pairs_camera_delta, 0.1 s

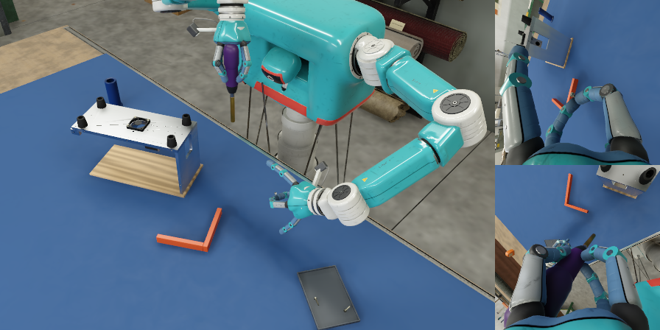R -35 -202 1065, 0 95 30, 69 -22 69, 23, tips 0 -22 121, 16 0 118, 0 15 118, -20 0 120. L 67 79 1110, -66 -1 75, 72 -26 64, 0, tips 0 5 110, 85 0 117, 0 -4 110, -85 0 117. Base. Camera 910, 1 -75 -66

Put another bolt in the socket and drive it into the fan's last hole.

R: position x=+0 y=-1 z=+0 grip=-15 thumb thumb_x=+0 thumb_y=+26 thumb_z=-17 index index_x=-20 index_y=-11 index_z=-13 middle middle_x=-3 middle_y=-12 middle_z=-6 ring ring_x=+31 ring_y=-10 ring_z=-23 | L: position x=-15 y=-22 z=+19 rotation rx=+5.5 ry=-3.9 rz=+4.5 thumb thumb_x=+0 thumb_y=-3 thumb_z=-2 index index_x=-1 index_y=+0 index_z=+0 middle middle_x=+0 middle_y=+4 middle_z=-3 ring ring_x=+1 ring_y=+0 ring_z=+0 | base forward=+0 left=+0 turn_left=+0.0
